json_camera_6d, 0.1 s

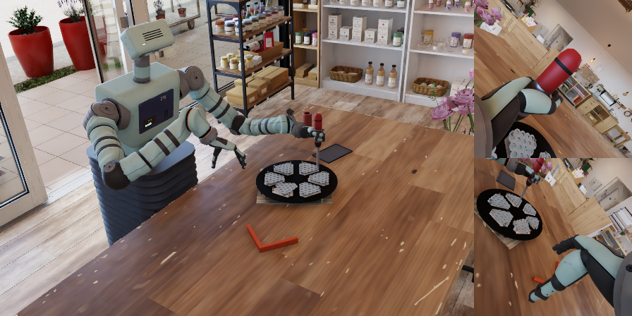R -28 24 1606, 7 88 48, 100 -5 -6, 81, tips 13 -11 103, 18 87 105, 3 89 105. L 307 -65 1796, 6 48 -88, -100 1 -6, 0, tips 30 -53 86, 17 -30 58, 5 -30 57. Base. Camera 1007, -7 -87 -48
{"right": {"position": [-0.028, 0.024, 1.606], "rotation": [0.030, -0.479, 0.877, 0.997, -0.051, -0.063], "gripper": 0.081, "thumb": [0.013, -0.011, 0.103], "index": [0.018, 0.087, 0.105], "middle": [0.003, 0.089, 0.105]}, "left": {"position": [0.307, -0.065, 1.796], "rotation": [0.014, -0.879, -0.477, -0.998, 0.015, -0.056], "gripper": 0.000, "thumb": [0.030, -0.053, 0.086], "index": [0.017, -0.030, 0.058], "middle": [0.005, -0.030, 0.057]}, "base": [0.000, 0.000, 0.000]}

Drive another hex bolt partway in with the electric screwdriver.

{"right": {"position": [-0.028, 0.024, 1.606], "rotation": [0.030, -0.479, 0.877, 0.997, -0.050, -0.062], "gripper": 0.081, "thumb": [0.013, -0.011, 0.103], "index": [0.018, 0.089, 0.104], "middle": [0.003, 0.089, 0.105]}, "left": {"position": [0.307, -0.063, 1.797], "rotation": [0.020, -0.884, -0.467, -0.998, 0.008, -0.059], "gripper": 0.000, "thumb": [0.028, -0.056, 0.085], "index": [0.018, -0.038, 0.048], "middle": [0.005, -0.038, 0.048]}, "base": [0.000, 0.000, 0.000]}
